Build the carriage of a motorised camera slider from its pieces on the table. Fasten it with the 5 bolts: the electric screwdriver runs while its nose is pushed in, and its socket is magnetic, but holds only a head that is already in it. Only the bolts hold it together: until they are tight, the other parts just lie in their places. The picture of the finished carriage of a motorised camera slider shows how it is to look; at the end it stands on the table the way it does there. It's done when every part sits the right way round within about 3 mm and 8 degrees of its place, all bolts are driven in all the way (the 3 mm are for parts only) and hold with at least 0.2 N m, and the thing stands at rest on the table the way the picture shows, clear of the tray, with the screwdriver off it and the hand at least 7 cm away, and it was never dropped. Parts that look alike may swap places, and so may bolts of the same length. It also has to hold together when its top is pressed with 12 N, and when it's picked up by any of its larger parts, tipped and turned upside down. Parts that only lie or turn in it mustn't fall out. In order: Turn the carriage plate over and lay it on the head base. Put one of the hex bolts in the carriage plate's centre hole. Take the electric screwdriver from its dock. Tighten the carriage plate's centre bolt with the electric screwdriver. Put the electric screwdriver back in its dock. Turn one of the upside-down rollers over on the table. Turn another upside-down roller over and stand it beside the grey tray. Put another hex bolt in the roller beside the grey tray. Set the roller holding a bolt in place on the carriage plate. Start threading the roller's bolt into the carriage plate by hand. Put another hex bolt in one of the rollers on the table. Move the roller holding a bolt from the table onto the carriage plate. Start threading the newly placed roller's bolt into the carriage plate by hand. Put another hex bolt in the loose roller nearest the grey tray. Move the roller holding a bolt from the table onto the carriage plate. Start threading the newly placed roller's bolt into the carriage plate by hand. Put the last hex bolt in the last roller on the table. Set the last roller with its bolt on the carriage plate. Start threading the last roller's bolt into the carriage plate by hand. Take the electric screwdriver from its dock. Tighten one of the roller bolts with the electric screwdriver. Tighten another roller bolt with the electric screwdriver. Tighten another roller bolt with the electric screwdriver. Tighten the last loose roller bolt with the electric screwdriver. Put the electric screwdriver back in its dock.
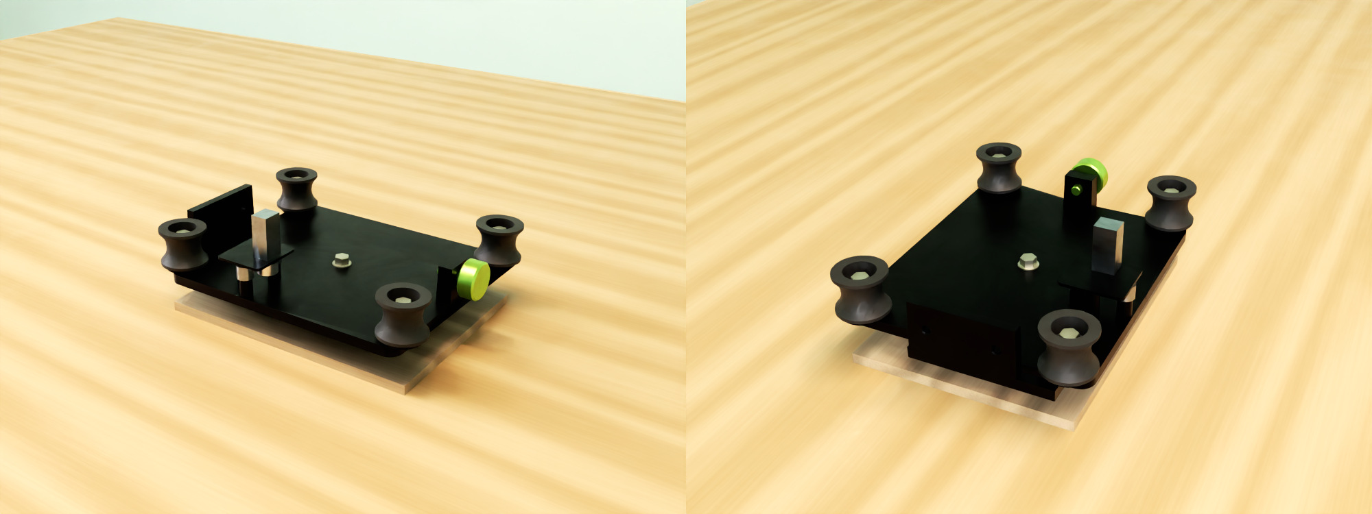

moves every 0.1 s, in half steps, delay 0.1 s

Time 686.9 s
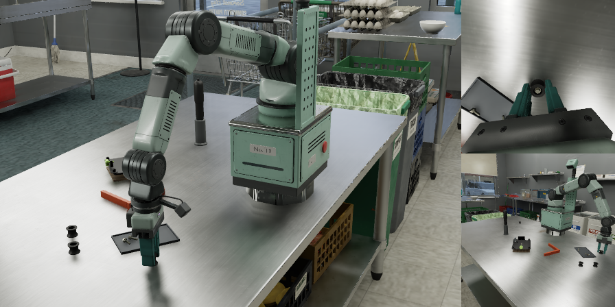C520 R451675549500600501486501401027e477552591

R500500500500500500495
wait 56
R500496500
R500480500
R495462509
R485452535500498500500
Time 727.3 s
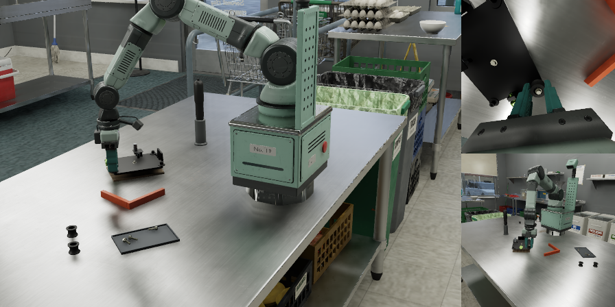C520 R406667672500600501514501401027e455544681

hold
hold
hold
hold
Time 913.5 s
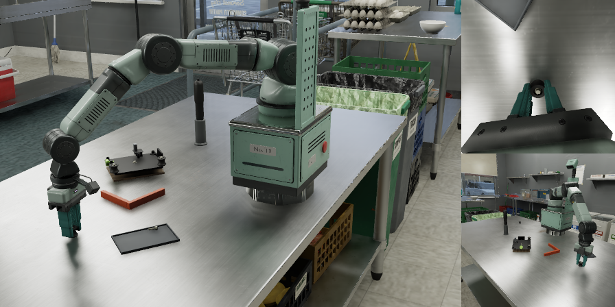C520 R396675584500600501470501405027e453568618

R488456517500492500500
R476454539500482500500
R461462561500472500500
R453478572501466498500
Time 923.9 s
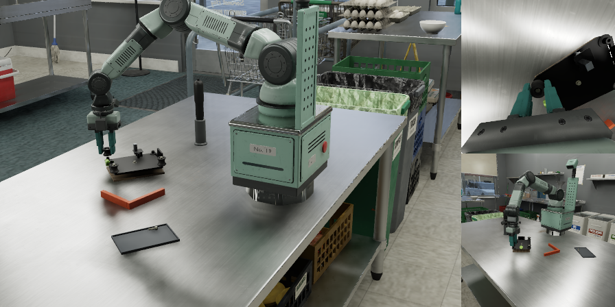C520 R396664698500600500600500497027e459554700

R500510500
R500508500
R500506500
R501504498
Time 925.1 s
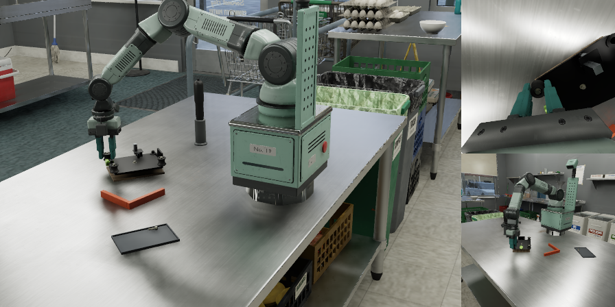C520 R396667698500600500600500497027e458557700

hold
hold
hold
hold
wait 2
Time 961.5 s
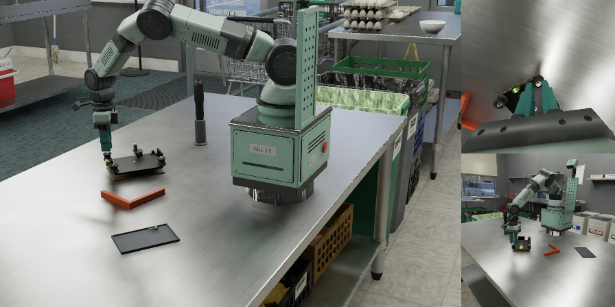C520 R396660698500600500477500597018e449550664

R500498500500390500500
R500500500500392500500
R500500500500390500500
R499500502500388500500
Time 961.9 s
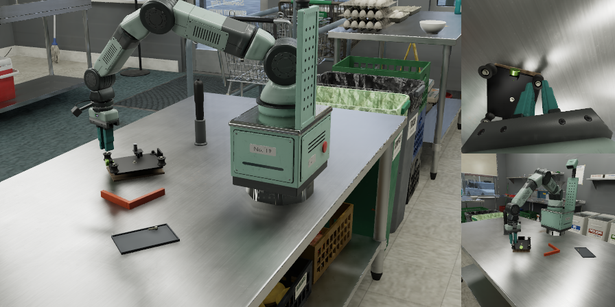C520 R396660698500600500415500553018e451548670

R500500500500390500500
R500500500500392500500
R501500498500390500500
R501500498500390500500
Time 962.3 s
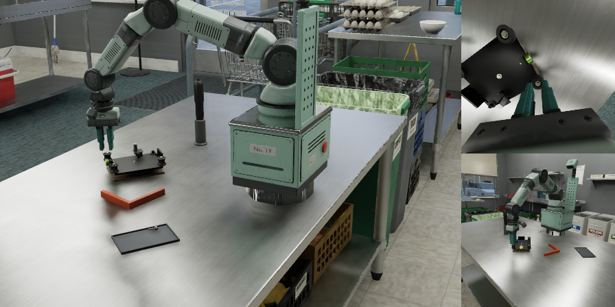C520 R396660698500600500403500478018e453547677

R500500500500390500500
R500500500500392500500
R500500500500392500500
R500500500500392500500
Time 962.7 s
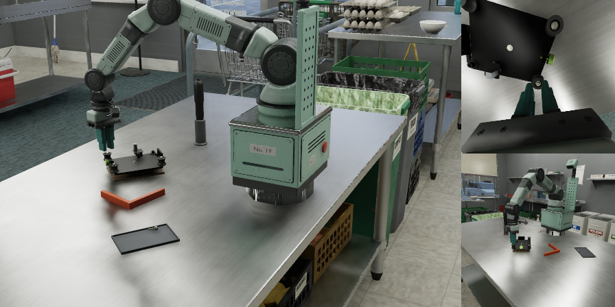C520 R396660698500600500447500415018e455547684

R500500500500392500500
R500500500500390500500
R500500500501390498500
R500500500500390500500
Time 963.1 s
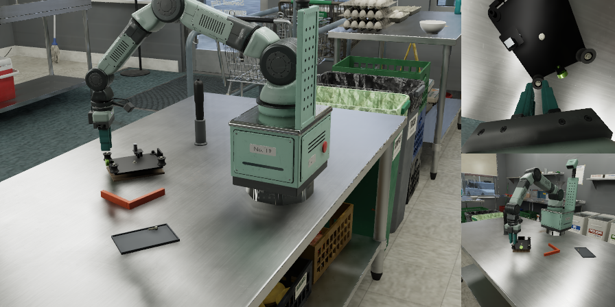C520 R396660698500600500521500402018e457548690

R500500500500390500500
R500502500500390500500
R500502500500388500500
R502500499500392500495
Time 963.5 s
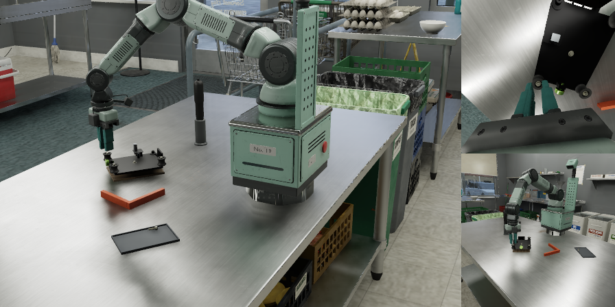C520 R396660698500600500584500445018e459550697

R510494480500420500500
R521486458500454500500
R534480437500466500500
R543476421500466500500
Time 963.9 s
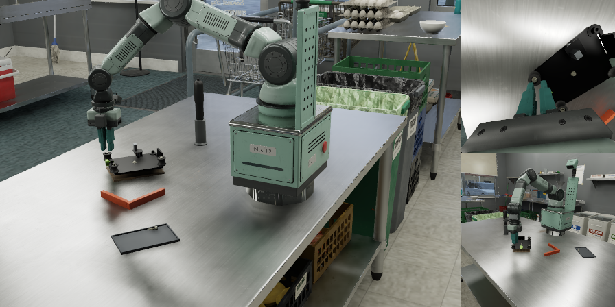C520 R399658693500600500600500493013e461546697

R547476414500464500500
R550476409500460500500e514454475
R549482412500460500500
R546486416500460500500
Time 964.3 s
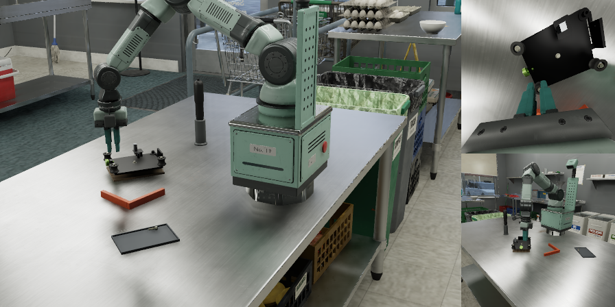C520 R408654675500600501598500520013e463536691

R545490413499460498500
R546492416499462498500
R549494414500462500500
R549496412500460500500
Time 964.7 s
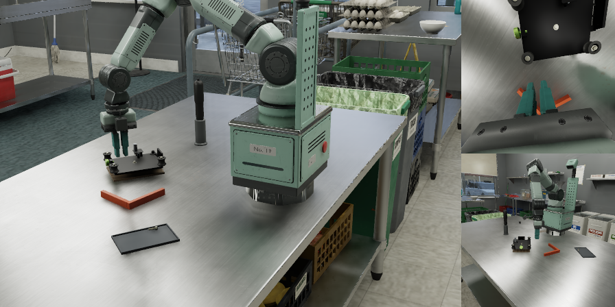C520 R418652657500600500589500546013e464531683

R547500414500460500500
R547504414500460500500
R544502415500460500500
R545500413499460498500
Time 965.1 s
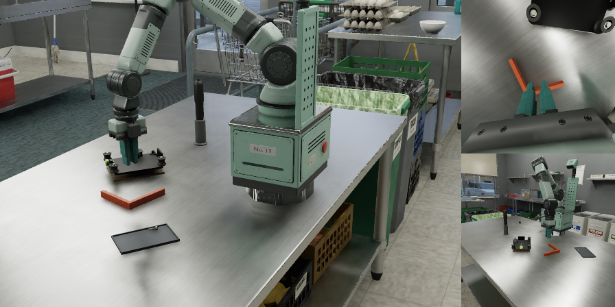C520 R427652640499600501572500569013e462528673

R544500415498462499500
R548504418500462500500
R546510416500460500500
R544518417500460500500
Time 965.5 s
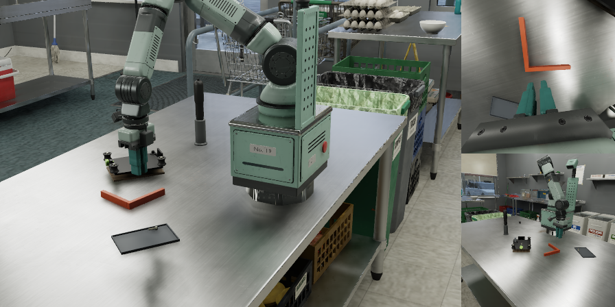C520 R436652622500600500550500587013e461528662

R542526416500460500500
R541530418500462500500
R542536416500462500500
R544540417498462499500
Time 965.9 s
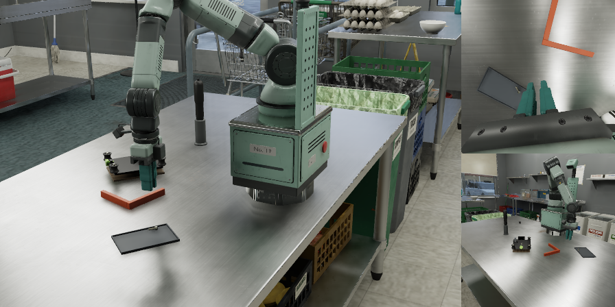C520 R445658605500600500524500597013e457533648

R539542426498464499500
R530542440500472500500
R518542462500482500500
R505538483500492500500
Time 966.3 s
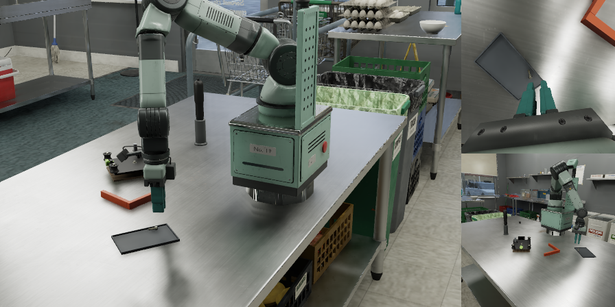C520 R452666591500600500501500600013e455541636

R499524498
hold
R500500500
hold
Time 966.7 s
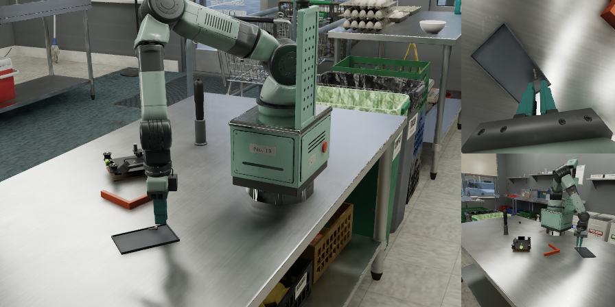C520 R452670590500600500499500600013e454544635

hold
R500500500
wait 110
R501508498
R499518496
R501520496
R501516498
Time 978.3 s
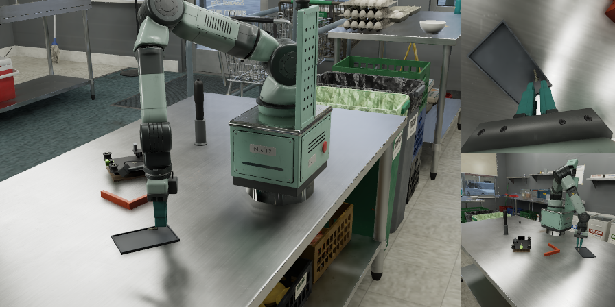C520 R452673589500600500499500600013e454546633

R501512498
R501510498
R501506498
hold
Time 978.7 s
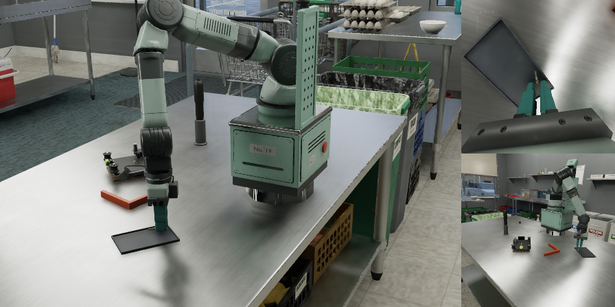C520 R452675589500600500499500600013e453547632

hold
R500500500500500500496
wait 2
R499500502500500500497
hold
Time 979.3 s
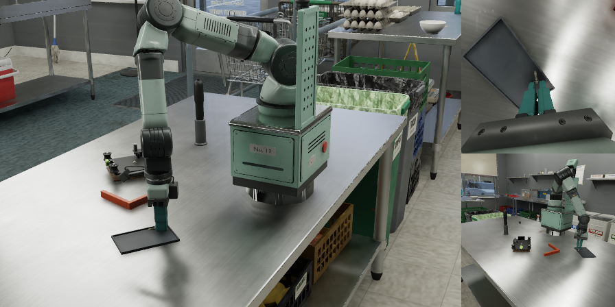C520 R452675589500600500499500600009e453547632

R500500500500500500497
hold
hold
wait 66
R498494499500502500500
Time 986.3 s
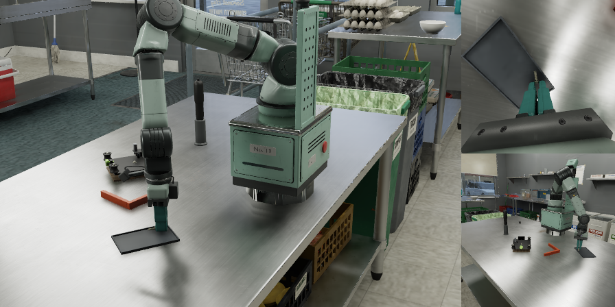C520 R452675589500600500499500600008e453547632

R499486498500506500500
R498486493500516500500
R498494487500526500500
R494500484500530500500
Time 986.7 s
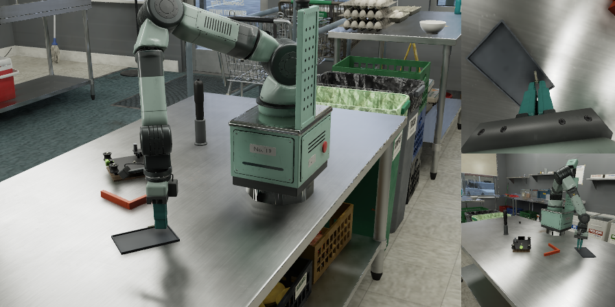C520 R452673588500600500507500600008e454546632

R494504486500530500500
R493508489500522500500
R495512494
R498512499
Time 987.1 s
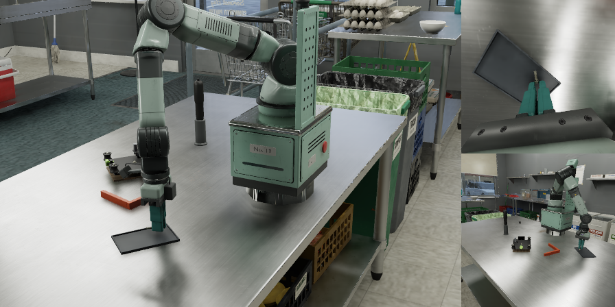C520 R451674585500600500524500597008e454547629

hold
hold
hold
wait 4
R500502500500502500507
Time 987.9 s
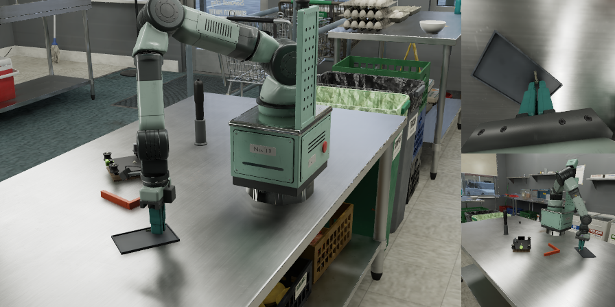C520 R451675585500600500524500597008e454548629

hold
R500502500500500500500
hold
R498498499
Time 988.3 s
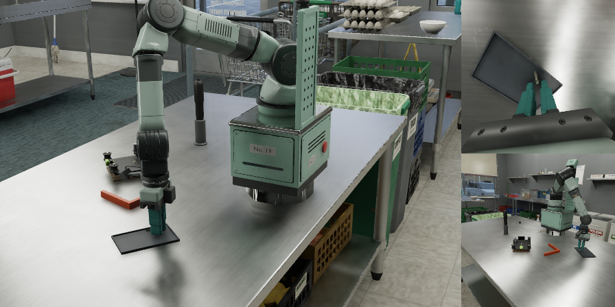C520 R451676585500600500525500597015e454548629

R491494502502500507500
R482488503504500514500e516480482
R480484504506500521500
R479484508507500525500
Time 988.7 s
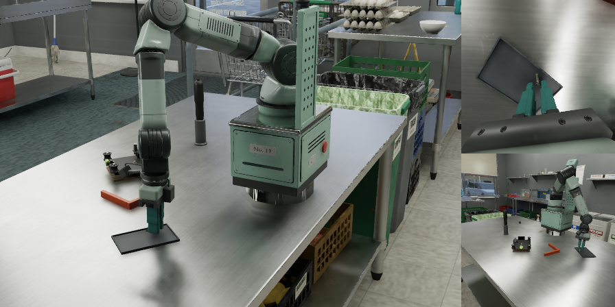C520 R448674586491600503525499597015e457545625

R486488504507500531500
R493492502508500536500
R500496500509500538500
R500496500511500539500
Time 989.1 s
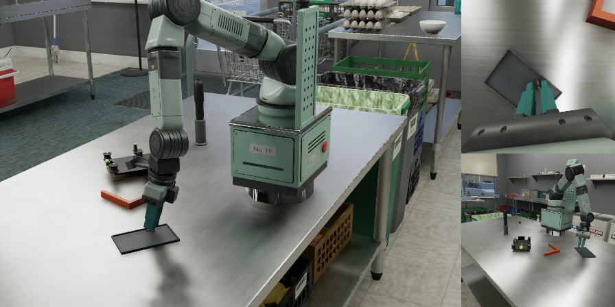C520 R446672586468594508524500597015e467540611

R502498501509500538500
R502498499509500538500
R502500499509500538500
R500498500509502538500
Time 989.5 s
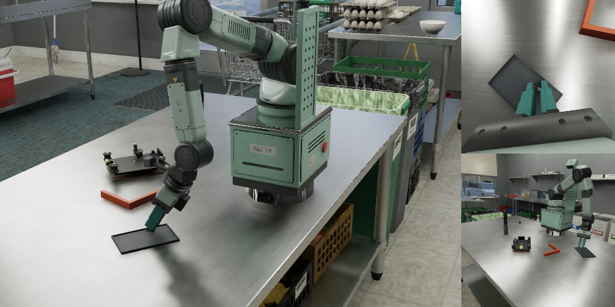C520 R446671586444582514524500597015e473545599

R502498501509500538500
R502498499509500538500
R502498501507500531500
R502500501506500523500
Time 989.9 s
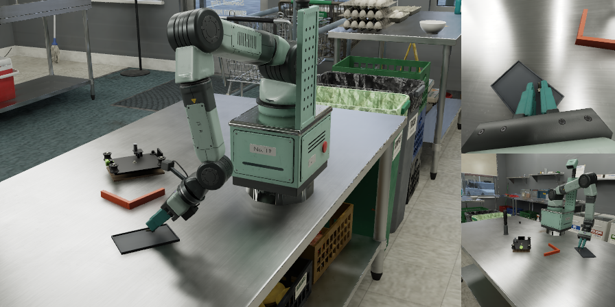C520 R447671586426564518525501597015e480553589

R500500500
hold
hold
hold
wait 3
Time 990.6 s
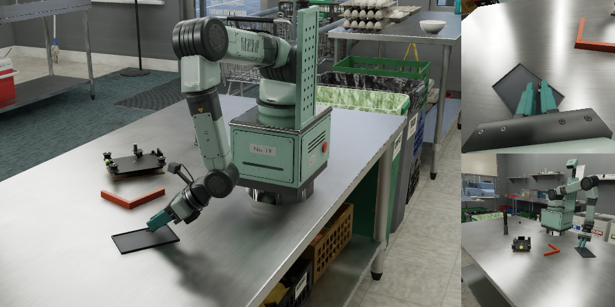C520 R447671586423561519524500597015e481555587

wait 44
R499504502
R499508504
R499512504
R499510502
R501508498
